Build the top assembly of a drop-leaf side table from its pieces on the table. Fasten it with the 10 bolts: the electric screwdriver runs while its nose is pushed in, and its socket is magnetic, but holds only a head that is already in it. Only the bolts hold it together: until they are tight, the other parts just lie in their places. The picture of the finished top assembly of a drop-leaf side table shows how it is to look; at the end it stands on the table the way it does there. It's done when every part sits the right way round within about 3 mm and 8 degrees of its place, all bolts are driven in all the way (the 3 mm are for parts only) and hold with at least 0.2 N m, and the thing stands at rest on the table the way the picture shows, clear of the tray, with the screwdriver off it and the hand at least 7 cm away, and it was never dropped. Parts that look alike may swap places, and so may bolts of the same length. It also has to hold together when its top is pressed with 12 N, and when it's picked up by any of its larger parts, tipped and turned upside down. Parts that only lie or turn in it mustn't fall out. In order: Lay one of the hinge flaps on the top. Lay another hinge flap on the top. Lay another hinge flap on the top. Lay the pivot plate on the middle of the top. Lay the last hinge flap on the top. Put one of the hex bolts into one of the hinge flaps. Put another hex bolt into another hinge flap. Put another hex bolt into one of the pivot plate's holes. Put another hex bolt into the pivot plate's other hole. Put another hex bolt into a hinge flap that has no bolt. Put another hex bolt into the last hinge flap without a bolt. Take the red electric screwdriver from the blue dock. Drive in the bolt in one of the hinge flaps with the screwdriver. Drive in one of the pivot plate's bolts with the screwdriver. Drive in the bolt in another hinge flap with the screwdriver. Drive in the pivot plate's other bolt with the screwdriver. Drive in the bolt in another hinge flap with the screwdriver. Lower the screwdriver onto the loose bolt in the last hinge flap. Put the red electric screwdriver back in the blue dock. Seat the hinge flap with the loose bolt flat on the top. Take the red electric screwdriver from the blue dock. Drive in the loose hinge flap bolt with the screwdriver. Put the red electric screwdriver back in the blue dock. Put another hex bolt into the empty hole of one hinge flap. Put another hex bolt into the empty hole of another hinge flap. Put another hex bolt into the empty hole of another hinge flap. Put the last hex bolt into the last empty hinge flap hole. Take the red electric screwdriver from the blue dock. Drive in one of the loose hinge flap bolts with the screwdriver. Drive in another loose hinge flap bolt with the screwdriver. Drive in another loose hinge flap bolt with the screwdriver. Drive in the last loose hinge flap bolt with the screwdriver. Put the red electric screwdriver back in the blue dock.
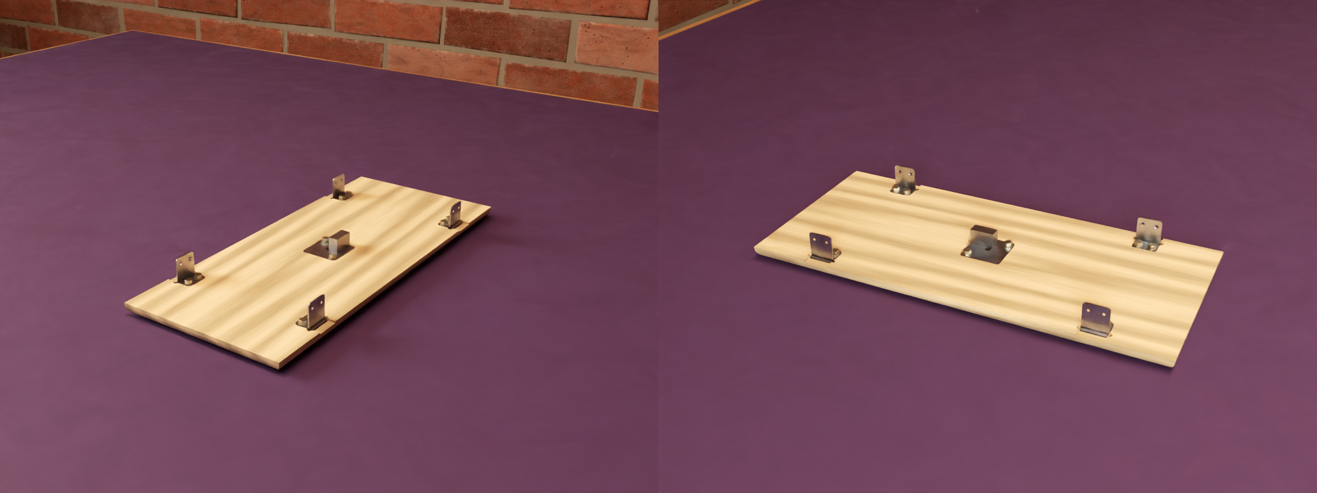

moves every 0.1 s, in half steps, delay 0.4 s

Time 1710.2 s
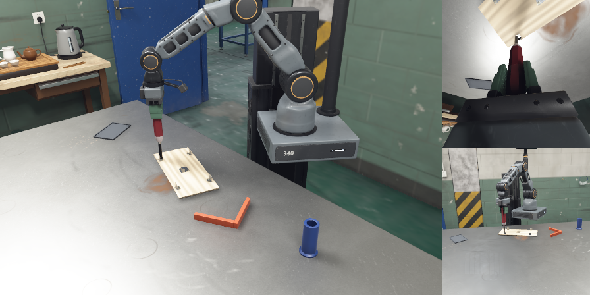C526 R442625566500600501504501400029e517536571

R502520501
R502520501
hold
R503520500
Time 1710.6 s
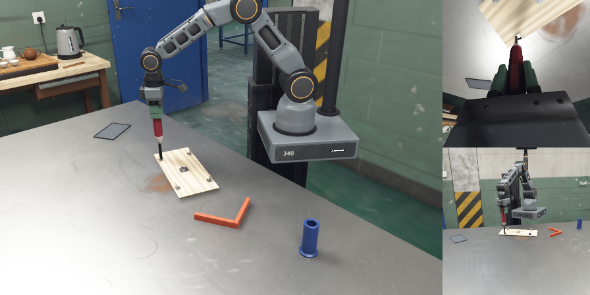C526 R442625566499600501504501400029e517536571

hold
hold
hold
hold
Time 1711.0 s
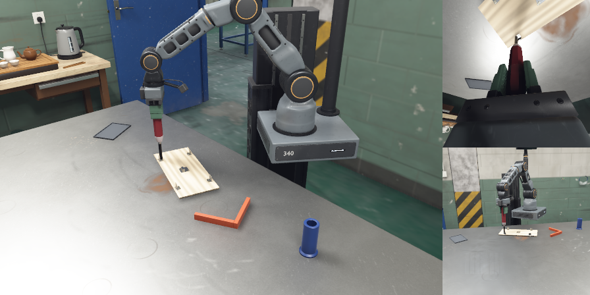C526 R442625566499600501504501400029e517536572

hold
hold
hold
hold
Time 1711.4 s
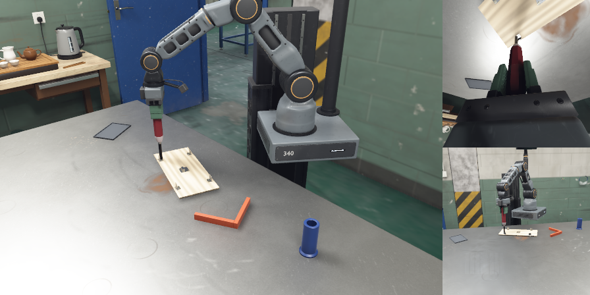C526 R442625566499600501504501400029e517536572

hold
hold
hold
hold
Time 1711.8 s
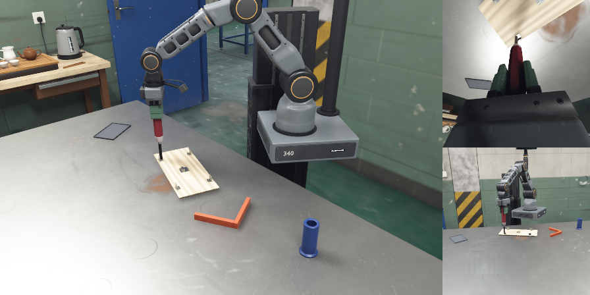C526 R442625566499600501504501400029e517536572

hold
hold
hold
hold
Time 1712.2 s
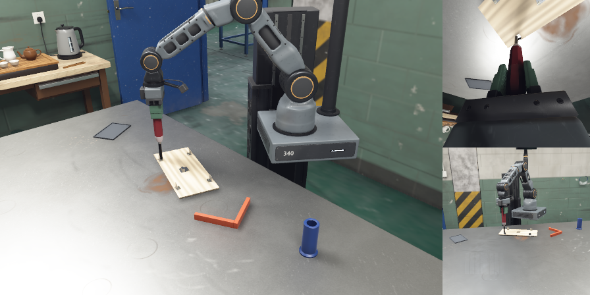C526 R442625566499600501504501400029e517536572

hold
hold
R503516500
R503512500
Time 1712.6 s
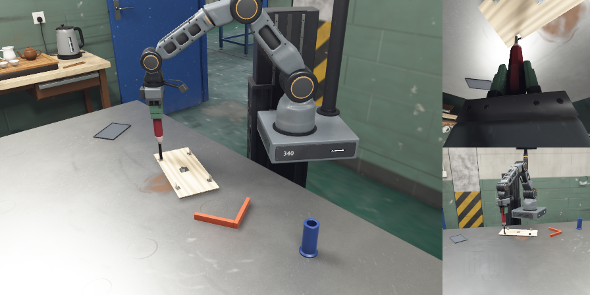C526 R442625566499600501504501400029e517536572

R502506501
R502502501
R502498501
R503498503
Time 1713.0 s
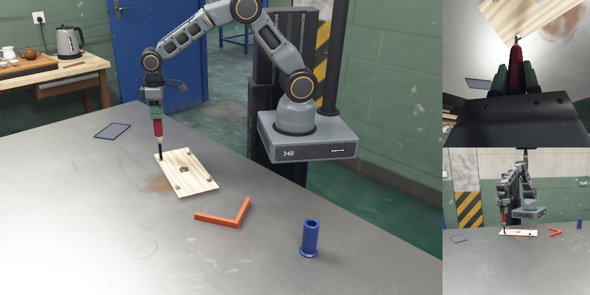C526 R442625566499600501504501400029e517536572

R506500502500500500500
R512500505497500503500
R520500507496500507500
R528500511495500512500
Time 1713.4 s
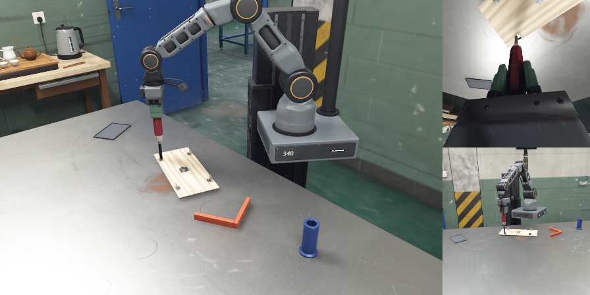C526 R442624567499600500504500400029e518536572

R534502513493500515500
R535502517490500515500
R537506518488500516500
R538508517489500519500
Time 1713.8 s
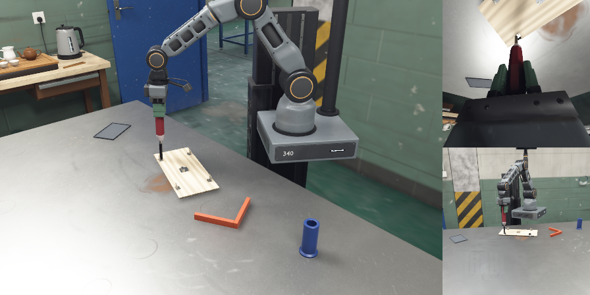C526 R446624568491600497505497400029e524532573

R538508517489500519500
R534508516490498518500
R528508513490498515500
R522508514492500512500
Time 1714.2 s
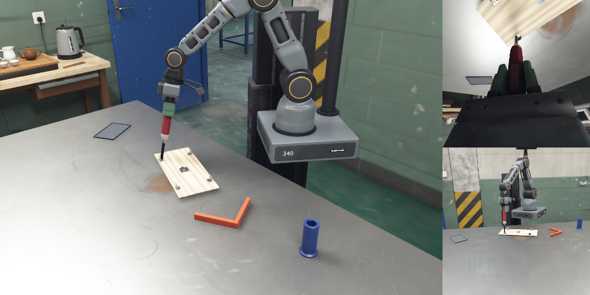C526 R452625571477597489505490401028e531528575

R515508510495500509500
R508506507496500507500
R505502504
R502498501
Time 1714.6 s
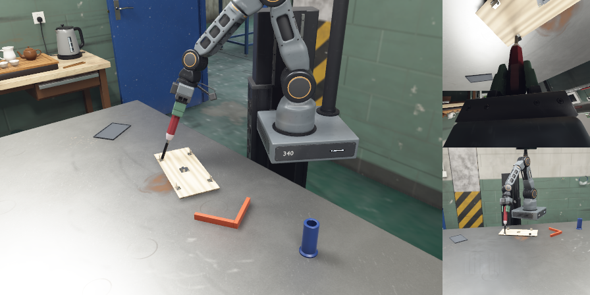C526 R459627574463591482508484402029e539525577

R501494498
R501492498
hold
hold
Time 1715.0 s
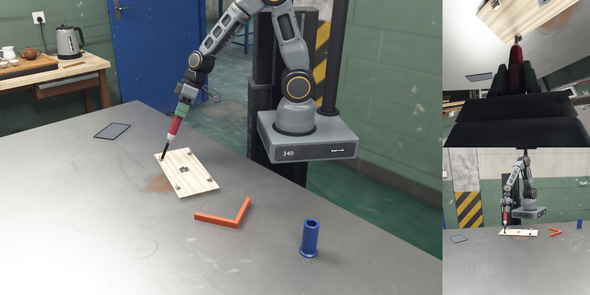C526 R461628576460589480508482402029e541524578

hold
R500498500500500503500
hold
hold
hold
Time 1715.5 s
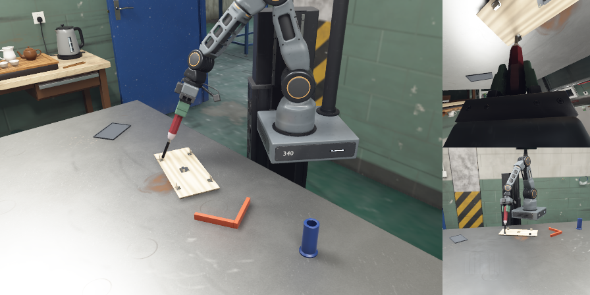C526 R461628576460589480508482402029e542524578

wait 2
R500496500
R500492500
R501484498500500500500
R503472497503500497500
R505464494505500491500
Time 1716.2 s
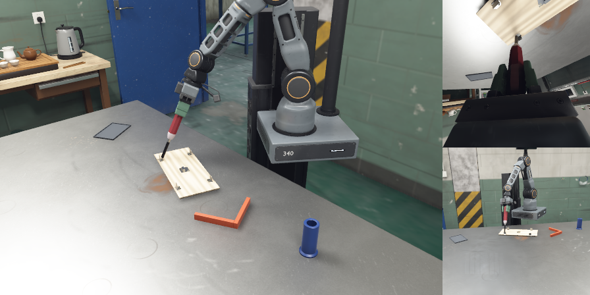C526 R461628576459589480508482402029e542524578

R509470492510498479500
R513476488516498466500
R519480484521500457500
R522478484524502457500
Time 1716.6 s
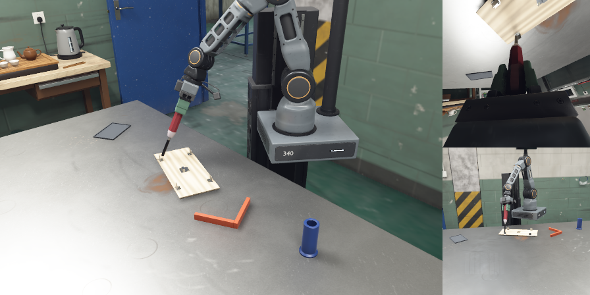C526 R461623575461590482508483402029e545523577

R516484487517502467500
R511488491510502479500
R507494495503500490500
hold
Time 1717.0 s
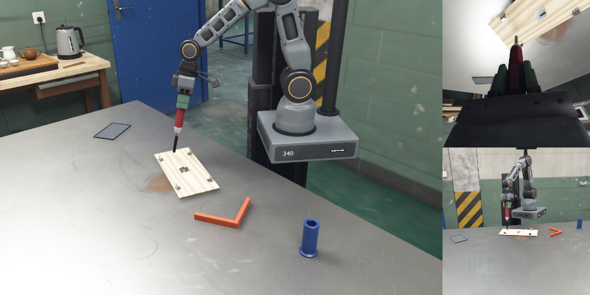C526 R465618573486599494506495400029e543524575

hold
hold
hold
hold
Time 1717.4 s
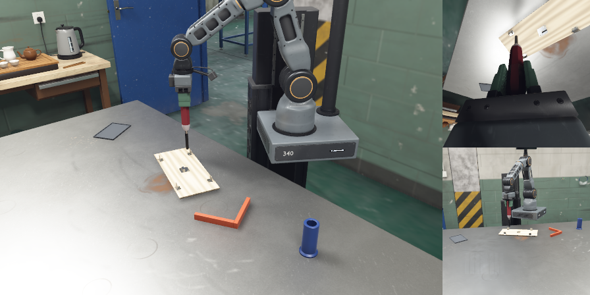C526 R467616571500600501504501400029e540524574

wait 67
R502502504
R502506510
R504510517
R505514515
R503518508
R500518503
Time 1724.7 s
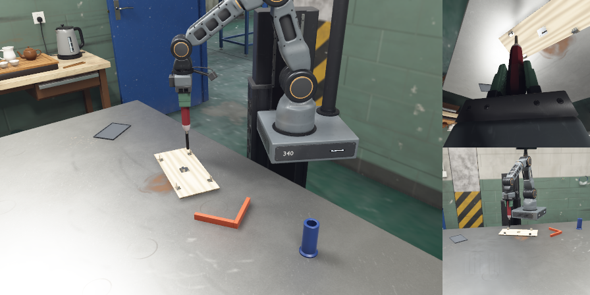C526 R467617572500600501505501400029e540524574

R500512500
R500504500
hold
hold
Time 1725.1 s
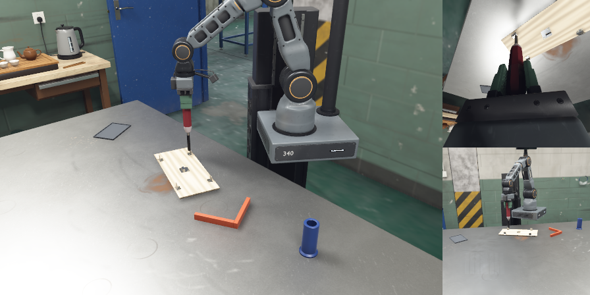C526 R468621574500600501505501400029e539525575

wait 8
R502498501
hold
R502498501
R502500501
R502502501
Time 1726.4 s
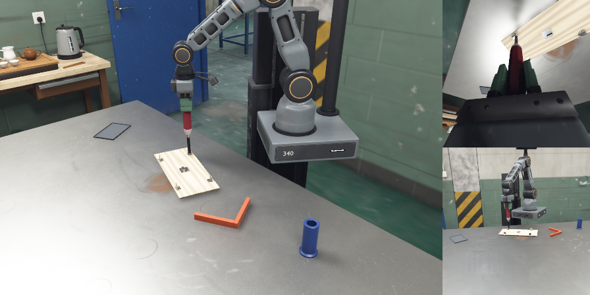C526 R467622574500600501505501400029e538525575

R502504501
R503504500
hold
R500498500
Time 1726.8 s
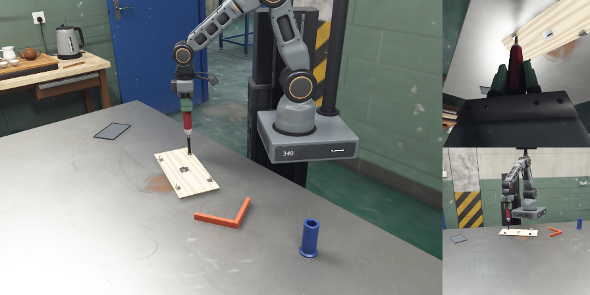C526 R468622575499600501505501400029e538525575

hold
hold
hold
hold
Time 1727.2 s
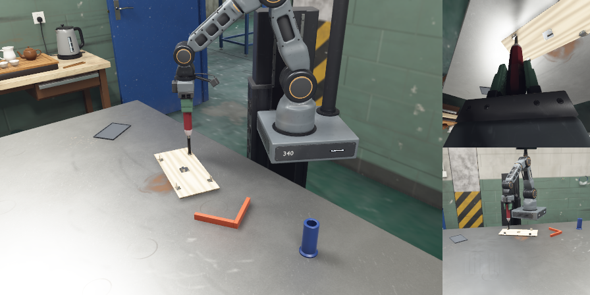C526 R468623575499600501505501400029e538525575

hold
hold
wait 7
R500498500
R498498499
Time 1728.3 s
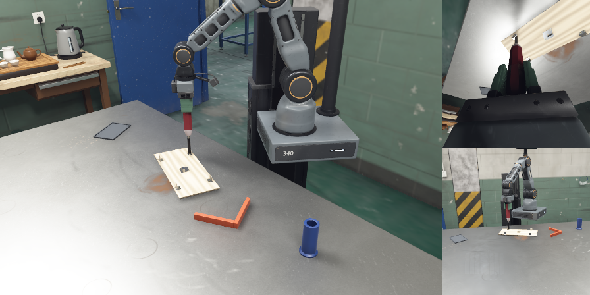C526 R468623575499600501505501400029e538525575

hold
R500498500
R500498503
R497498503
R497498500
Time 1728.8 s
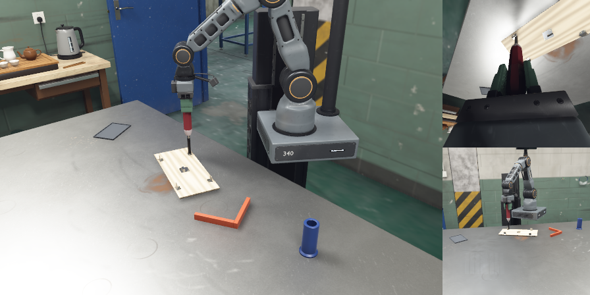C526 R468623574500600501505501400029e538525575

R497498497
R497498497
R497498497
R500500497
